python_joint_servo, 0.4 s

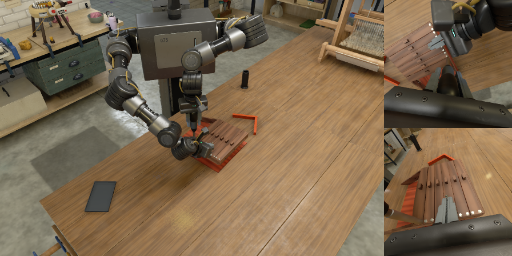R joints 89 4 -126 68 -13 56 -126, 493 73 99, -53 63 -57, 76 65 0, 2. L joints 115 1 -109 104 -66 20 13, 453 9 211, 0 0 -100, 0 -100 0, 35. Torso joints 697. Base. Camera 1377 -139 1008, -74 11 -66, 17 98 -3
right.servo_j([1.549, 0.062, -2.199, 1.181, -0.222, 0.970, -2.194])
right.gripper.move(0.002)
left.servo_j([1.999, 0.009, -1.898, 1.814, -1.158, 0.341, 0.234])
left.gripper.move(0.035)
torso.move(0.697)
base.move(0.000, 0.000, 0.000)

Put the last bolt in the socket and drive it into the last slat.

right.servo_j([1.535, 0.056, -2.207, 1.166, -0.219, 0.970, -2.200])
right.gripper.move(0.001)
left.servo_j([2.003, 0.011, -1.895, 1.813, -1.160, 0.348, 0.231])
left.gripper.move(0.025)
